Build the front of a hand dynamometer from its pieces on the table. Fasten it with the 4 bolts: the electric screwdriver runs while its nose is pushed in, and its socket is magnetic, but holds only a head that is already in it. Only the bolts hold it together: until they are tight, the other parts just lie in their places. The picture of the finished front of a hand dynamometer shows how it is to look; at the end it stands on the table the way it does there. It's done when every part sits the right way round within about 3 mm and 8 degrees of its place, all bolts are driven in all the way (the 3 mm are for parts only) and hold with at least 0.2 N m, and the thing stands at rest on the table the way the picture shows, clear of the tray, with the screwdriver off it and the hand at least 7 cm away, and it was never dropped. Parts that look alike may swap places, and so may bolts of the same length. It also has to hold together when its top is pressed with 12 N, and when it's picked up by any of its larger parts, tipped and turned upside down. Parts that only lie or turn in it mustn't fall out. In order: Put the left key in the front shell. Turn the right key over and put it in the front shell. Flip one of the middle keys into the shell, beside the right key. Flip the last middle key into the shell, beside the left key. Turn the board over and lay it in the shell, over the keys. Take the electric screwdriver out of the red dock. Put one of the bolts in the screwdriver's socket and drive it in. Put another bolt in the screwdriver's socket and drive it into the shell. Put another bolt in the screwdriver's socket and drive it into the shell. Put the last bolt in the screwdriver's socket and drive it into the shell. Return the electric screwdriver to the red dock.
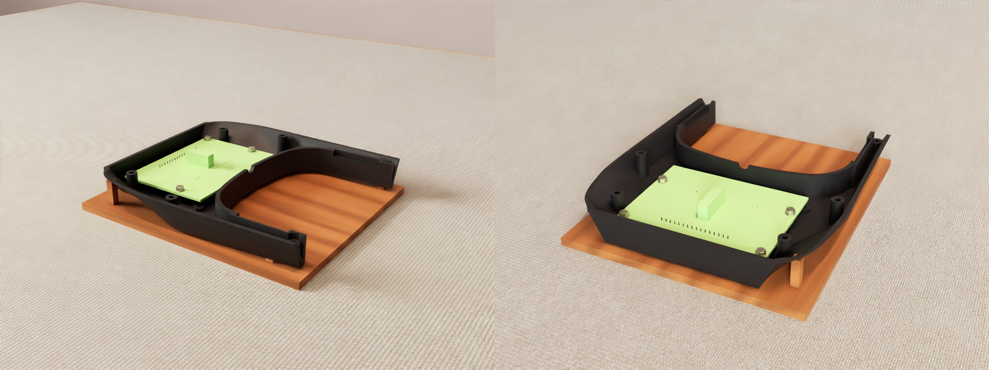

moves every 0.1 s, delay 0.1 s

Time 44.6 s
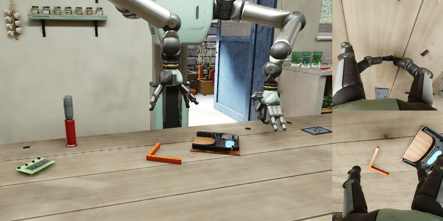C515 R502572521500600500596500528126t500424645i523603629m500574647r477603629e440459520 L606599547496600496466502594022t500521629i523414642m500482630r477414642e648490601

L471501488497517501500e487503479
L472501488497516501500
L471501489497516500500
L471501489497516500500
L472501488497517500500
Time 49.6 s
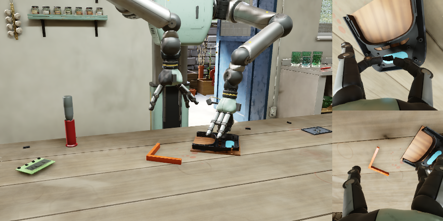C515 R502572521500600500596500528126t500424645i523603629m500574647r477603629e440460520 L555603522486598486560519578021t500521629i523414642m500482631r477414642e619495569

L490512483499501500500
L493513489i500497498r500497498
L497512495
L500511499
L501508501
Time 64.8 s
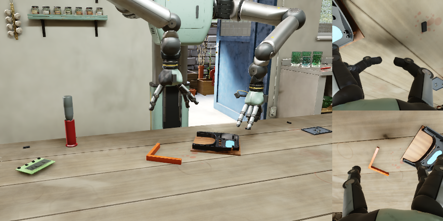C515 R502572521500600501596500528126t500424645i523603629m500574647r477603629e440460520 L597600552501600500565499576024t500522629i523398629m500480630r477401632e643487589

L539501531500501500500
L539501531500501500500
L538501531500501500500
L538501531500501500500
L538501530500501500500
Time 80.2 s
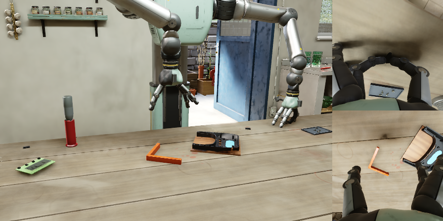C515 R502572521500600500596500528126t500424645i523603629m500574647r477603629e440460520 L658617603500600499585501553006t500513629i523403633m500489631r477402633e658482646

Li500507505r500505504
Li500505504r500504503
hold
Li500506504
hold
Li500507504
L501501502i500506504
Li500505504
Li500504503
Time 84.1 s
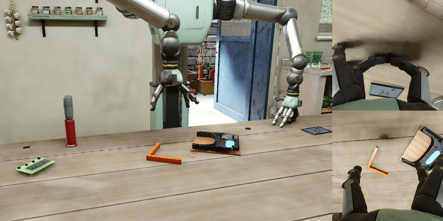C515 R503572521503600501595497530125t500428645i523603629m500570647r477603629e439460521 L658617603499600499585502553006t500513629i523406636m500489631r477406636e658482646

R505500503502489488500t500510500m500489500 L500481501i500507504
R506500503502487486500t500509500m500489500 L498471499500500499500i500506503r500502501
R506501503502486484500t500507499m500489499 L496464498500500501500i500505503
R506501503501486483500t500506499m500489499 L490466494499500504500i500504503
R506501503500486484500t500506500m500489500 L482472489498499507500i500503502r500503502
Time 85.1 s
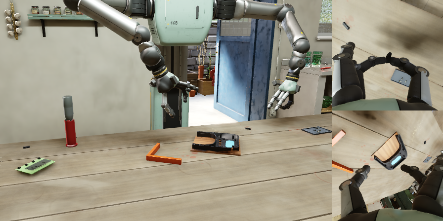C515 R512573524550585515557454569068t500450645i523603629m500536637r477603629e414471530 L641594591475596493581525553006t500513629i523421645m500490631r477416643e657476655

R507501504496488482500t500509492m500490495 L462490477495500517500r500502501
R507501503495489482500t500509490m500497499 L462490476495500517500
R507504503495490482500t500509487m500497499e490523509 L461493476496499517500
R507501503494491482500t500510490m500497500 L462491475495499517500r500501500
R507502504493491482500t500509494e494522507 L462492476495499517500
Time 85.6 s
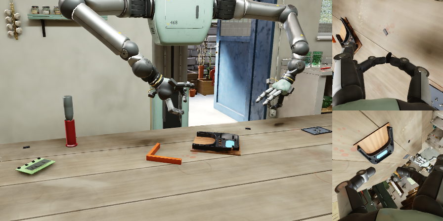C515 R517574525572566522524447582044t500465633i523603629m500526631r477603629e408478534 L620589577446583484568553551006t500513629i523422645m500490631r477417643e658478647

R508501504493492481500t500508498 L462492476495499517500r500502501
R508501504493493481500t500496504 L462492476495500517500r500503501
R508501503492493482500t500504501 L462490476495500517500e498510476
R508502503491494482500 L462491476496499517500
R508502503491495481500 L462492476495499517500r500502501
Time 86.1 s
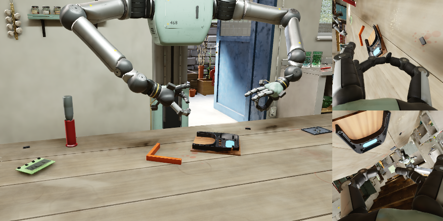C515 R522574527587543526494456590035t500471630i523603629m500523631r477603629e408488536 L599584563424560478547576545006t500513629i523422645m500490631r477421645e658484637

R508503505491495481500 L462493477495500517500
R509502504491496481500 L462492476495500517500
R509502503491497481500 L462492476496499517500
R509502504491498482500 L462492476496499517500e489528477
R510501504491499483500 L463492476495499516500
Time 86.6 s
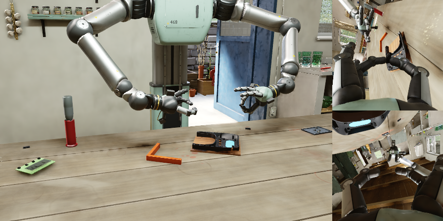C515 R527575528595515529475478594031t500475629i523603629m500523631r477603629e413501538 L578580550409532474520590539006t500513629i523422645m500490631r477423645e654496625

R514501506493500486500 L462492476495499516500
R517500506496500491500 L462492477496499516500
R520500507498500495500 L462494480497500513500
R522500507 L466495484497500509500
R522500507 L469497488498499506500
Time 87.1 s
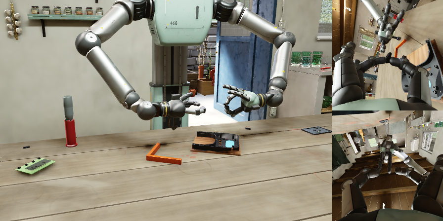C515 R534575531596500529471491595031t500475629i523603629m500523631r477603629e420513539 L560576538404506472496594533006t500513629i523422645m500490631r477423646e645512615

R520499507 L474499492
R515499506 L480499496
R510499504 L487498497
R505499503 L493499499
hold
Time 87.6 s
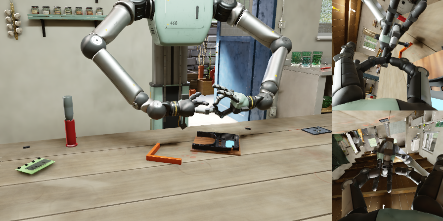C515 R544575534596500529472491595031t500475629i523603629m500523631r477603629e425516538 L547575533404500472491594532006t500513629i523422645m500490631r477423646e640518610

hold
L500499501
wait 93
Rm500499500
R500499500t500504500m500495500
Rt500507500
Rt500504500m500495500
R501499501t500503500m500495500
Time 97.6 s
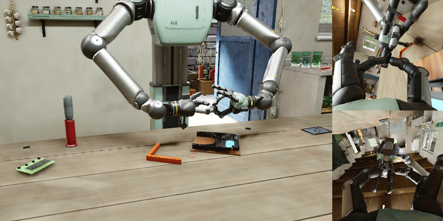C515 R545575534596500528472491595026t500477629i523603629m500520631r477603629e425516538 L547575533404500472491594532006t500513629i523422645m500490631r477423646e640519610

R502499501t500503499m500495500
R502499500501499500500
R502499500t500504499
R502499501t500501500
R503499502t500501499i500499501m500497498r500499501
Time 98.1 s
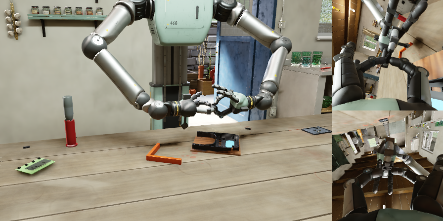C515 R545575533596500529471490595015t500481629i523603629m500514631r477603629e426516538 L547575533404500472491594532006t500513629i523422645m500490631r477423646e640519610

Rt500503498i500494505m500493497r500494505
R501499502t500505497m500490495
Ri500494505m500493497r500494505
Rt500500502i500504497m500505503r500504497
Rt500499502m500508504
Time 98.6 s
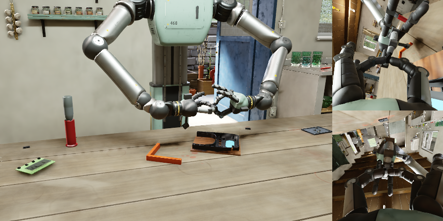C515 R547575534596500529471490595003t500486627i523597633m500506627r477597633e427517537 L547575533404500472491594532006t500513629i523422645m500490631r477423646e640519610

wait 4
R500499501
hold
hold
Lm500511493
hold
hold
hold
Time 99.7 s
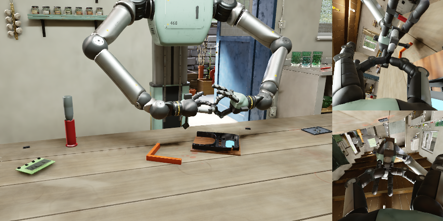C515 R547575534596500529471490595011t500485629i523602630m500514630r477602630e427517537 L547575533404500472491594532006t500513629i523422645m500490631r477423646e640519610

hold
hold
R501499501
hold
R501499502
hold
Rt500499501
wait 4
Rt500499501m500501501
R500499501t500495501m500505501
R499499501t500490502m500510501
R498499501t500485501m500515500
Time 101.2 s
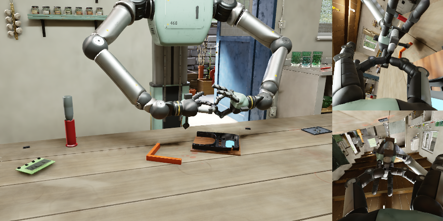C515 R547575534596500529471490595013t500484629i523602630m500514630r477602630e427517537 L547575533404500472491594532006t500513629i523422645m500490631r477423646e640518610

Rt500484501m500514500
Rt500489500m500506499
R500499500t500498500m500500499
Rt500503499m500497500
R501499501
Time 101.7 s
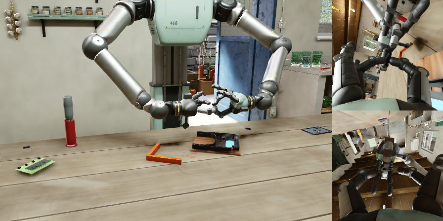C515 R546575534596500529471490595042t500469629i523602630m500528630r477602630e427517537 L547575533404500472491594532006t500513629i523422645m500490631r477423646e640519610

R502499502t500503500
hold
hold
R500500501
hold
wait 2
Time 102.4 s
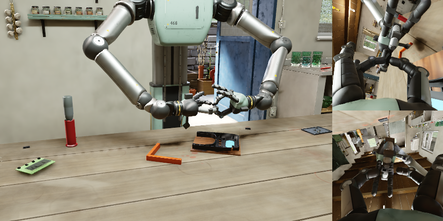C515 R547575534596500529471490595036t500473629i523602630m500526631r477602630e427517537 L547575533404500472491594532006t500513629i523422645m500490631r477423646e640519610

hold
hold
hold
hold
R499498501
Lm500511494
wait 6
Rt500501500m500498500
Rt500504500m500494500
Rt500508500m500491500
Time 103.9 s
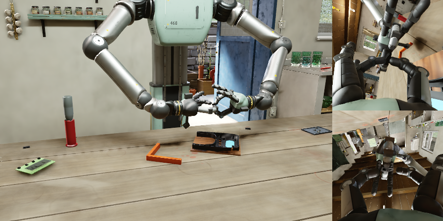C515 R547575534596500529471490595035t500473629i523602630m500526631r477602630e427517537 L547575533404500472491594532006t500513629i523422645m500490631r477423646e640519610

Rt500511500m500490500
Rm500495500
Rt500497499m500499499
Rt500498498i500499501m500496497r500499501
Ri500496503m500495497r500496503
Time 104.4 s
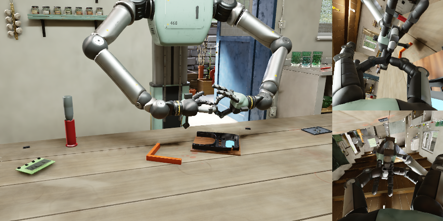C515 R547575534596500529471490595022t500480630i523602630m500519632r477602630e427517537 L547575533404500472491594532006t500513629i523422645m500490631r477423646e640518610

Rt500501498i500494505m500494498r500494505
Rt500502499i500494505m500495499r500494505
Ri500494505r500494505
Ri500494504r500494504
Ri500497502r500497502
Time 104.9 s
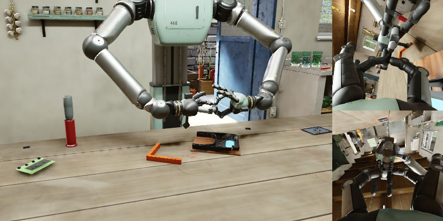C515 R547575534596500529471490595022t500477628i523596635m500517631r477596635e427517537 L547575533404500472491594532006t500513629i523422645m500490631r477423646e640519610

hold
Ri500497502r500497502
Rm500495498
hold
Rr500498501
hold
Rr500499501
Ri500499500r500498501 Lt500496498m500506497
Lt500499500m500501500
Rt500502500i500499501r500500499 Lt500501500m500499500
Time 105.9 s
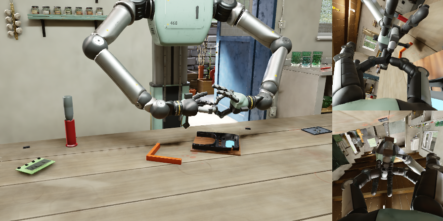C515 R547575534596500529471490595022t500478628i523589640m500517631r477589640e427517537 L547575533404500472491594532006t500513629i523422645m500490631r477423646e640519610

Ri500498501r500499500
Ri500498501 Lt500502500m500498500
Ri500499500 Lt500502500m500498500
Lt500505500m500495500
Li500488493m500495500r500488493
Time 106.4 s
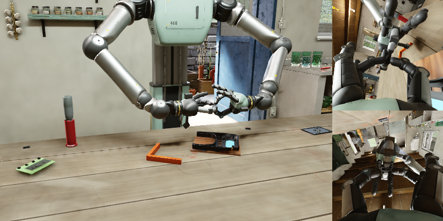C515 R547575534596500529471490595022t500477629i523586641m500516631r477586641e427517537 L547575533404500472491594532009t500515629i523422645m500488631r477423646e640519610

Li500483490r500483491
Li500482489r500483490
Ri500499500 Li500487491r500487491
Li500491493
Li500494495
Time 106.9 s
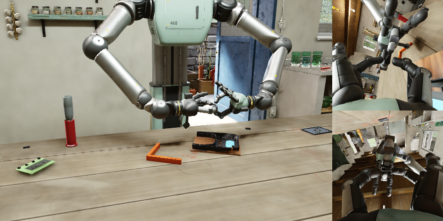C515 R547575534596500529471490595022t500477629i523587640m500516631r477586641e427517537 L547575533404500472491594532018t500519629i523404635m500483631r477406636e640519610

hold
Li500498498r500495496
Lm500500499
hold
Lr500496497
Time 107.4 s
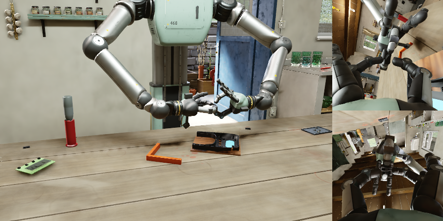C515 R547575534596500529471490595022t500477629i523586640m500516631r477586641e427517537 L547575533404500472491594532018t500519629i523398630m500483631r477404635e640519610

Lr500496497
Lr500496497
Lr500496496
hold
hold
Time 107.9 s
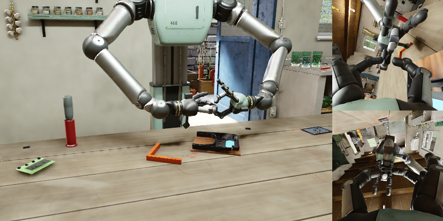C515 R547575534596500529471490595022t500477629i523586640m500516631r477586641e427517537 L547575533404500472491594532018t500519629i523398629m500483630r477399631e640519610

hold
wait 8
R497500500t500503498i500499501m500495497 L504499502
R494500499t500505498m500494497r500498501e500497498 L510499504
R491500498499500502500i500498502r500497502 L522500508e506492505
R491501497499499505500i500497502 L533500511
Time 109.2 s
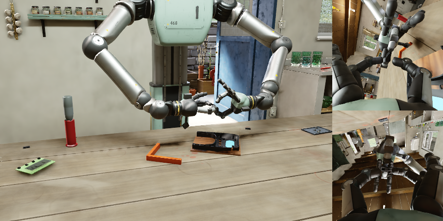C515 R546575534596500529471490595022t500477629i523586641m500516630r477586641e427516537 L549575533404501471491594532018t500519629i523398629m500483630r477397629e641518611

R494504496499498509500t500504498 L543499513
R499506496498498512500r500498501 L548500515
R503506497497497514500 L551499516
R504507497497497516500 L551498516
R505507498497497517500 L549497516
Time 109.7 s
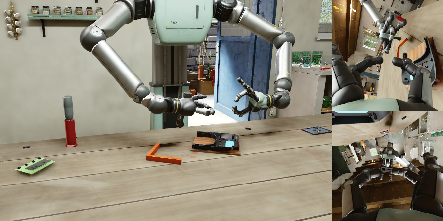C515 R544578531593517532470488595022t500477629i523583643m500516630r477583643e427507532 L572575540404501471491594532018t500519629i523398629m500483630r477397629e647511619

R505508497497497517500 L547498516
R505507498497497516500 L545498516
R505508497497497517500 L545497515
R506507497497498517500 L540497513
R506507498497498517500 L531498511
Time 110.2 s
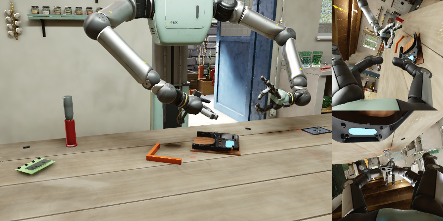C515 R547583530583543535469484594022t500477629i523583643m500516630r477582643e434496525 L596574548404501471491594532018t500519629i523398629m500483630r477397629e650507626

R505507498496498516500 L519498507
R505507497496498516500 L509498503
R505508497497498517500 L502499501
R505508497497498517500
R506508498496498516500e540484494
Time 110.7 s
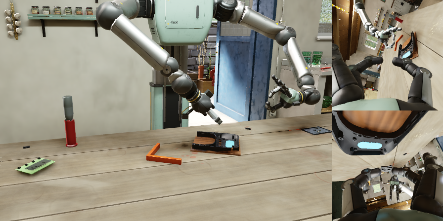C515 R550588528565569534471481594022t500477629i523583643m500516630r477582643e448487520 L608574552404500472491594532018t500519629i523398629m500483630r477397629e651506628

R506508497496498516500
R506507497496498517500
R506507497496499517500e540498502
R505508498496499516500
R505509498496498516500
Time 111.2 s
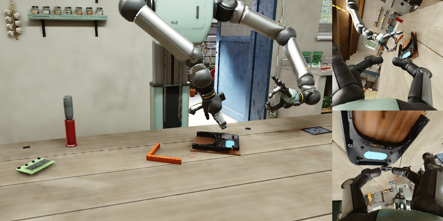C515 R553594526536588530475479594022t500477629i523583643m500516630r477582643e468481519 L608574552404500472491594531018t500519629i523398629m500483630r477397629e651506628

R506508497495498517500
R507509498495499517500
R507509498495499516500e547511518
R505508498496499515500m500494498
R503506499497499512500e536515521
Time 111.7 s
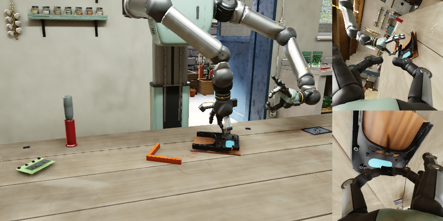C515 R556599524510597524478479595022t500477629i523583643m500516630r477582643e492482525 L608574552404500472491594532018t500519629i523398629m500483630r477397629e651506628

R503504499497499508500t500505498
R500503502498499505500
Rm500494497
R499499501t500504498
hold
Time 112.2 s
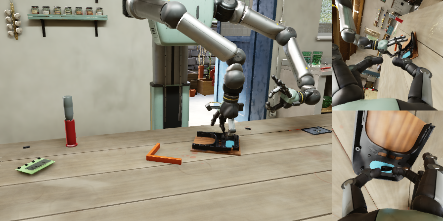C515 R558602523493598519480480596021t500477629i523583643m500516631r477582643e504486532 L608574552404500472491594532018t500519629i523398629m500483630r477397629e651506628

hold
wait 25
Rm500493496
hold
R498500504500501500500t500505498i500498501m500492496r500499501e500507501
R497502510i500497502r500497501
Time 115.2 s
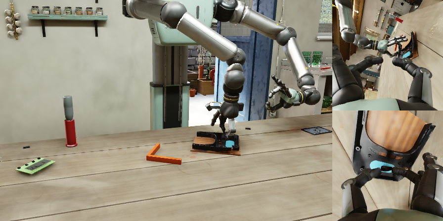C515 R558602523493598519480480596021t500477629i523583643m500516631r477582643e504486532 L608574552404500472491594532018t500519629i523398629m500483630r477397629e651506628

R497506517500501500500i500496502r500497502e495512500
R497509525499502500500r500497501
R496511526r500498501
R497511520500501500500i500498501m500491495
R498513513
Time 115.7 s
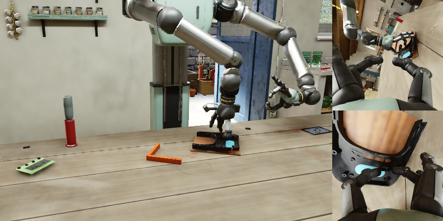C515 R557605532494598518483481597021t500477630i523579645m500516631r477579645e501491531 L608574552404500472491594532018t500519629i523398629m500483630r477397629e651506628

R498513505
R498510501t500506497m500492496
R499506501
R499503501
R499502501
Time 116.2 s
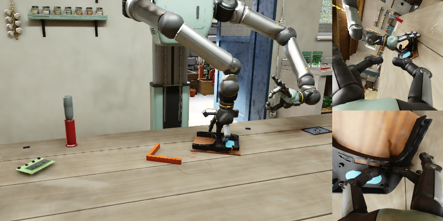C515 R557612536494598519483480597021t500477630i523578645m500516630r477578645e502496533 L608574552404500472491594532018t500519629i523398629m500483630r477397629e651506628

hold
hold
Rt500505498
L499499501
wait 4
R498500501
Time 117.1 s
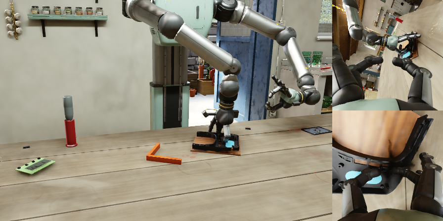C515 R557612536494598519483480597022t500477629i523578645m500516631r477578645e502496533 L608574552404500472491594532018t500519629i523398629m500483630r477397629e651506628

R497498502
R497498502
R497498502500501500500
R497499502t500506497
R497500501
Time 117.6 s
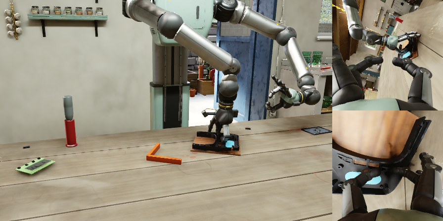C515 R556612536494598519484480597021t500477630i523578645m500516630r477578645e501496532 L608574552404500472491594532018t500519629i523398629m500483630r477397629e651506628

hold
hold
R500500500
hold
hold
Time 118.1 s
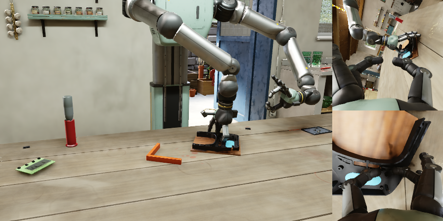C515 R556612536494598519484480597021t500477630i523578645m500516630r477578645e501496532 L608574552404500472491594532018t500519629i523398629m500483630r477397629e651506628

R499499500
hold
R499499500
R500499499
hold
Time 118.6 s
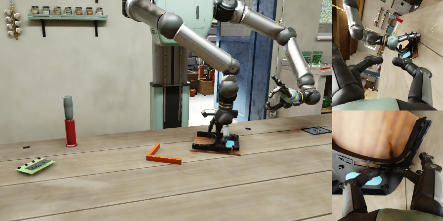C515 R556612536494598519484480597021t500477630i523578645m500516630r477578645e501496533 L608574552404500472491594532018t500519629i523398629m500483630r477397629e651506628

hold
hold
R498500500499500499500
R498500500499500496500
R498500500499500495500
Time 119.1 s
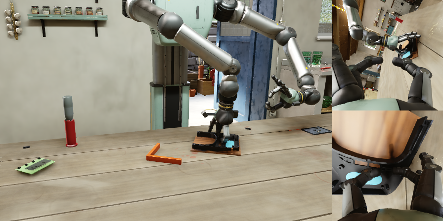C515 R556612535494598519484481597021t500477629i523578645m500516631r477578645e501496533 L608574552404500472491594532018t500519629i523398629m500483630r477397629e651506628

R498499500499500495500
R498499500
hold
hold
hold
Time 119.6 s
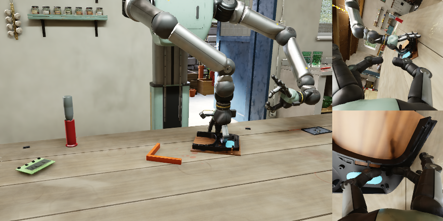C515 R556612535500598517483483597021t500478629i523578645m500516631r477578645e496496530 L608574552404500472491594532018t500519629i523398629m500483630r477397629e651506628

hold
hold
hold
Rt500504498m500493497
Rt500502499m500497499
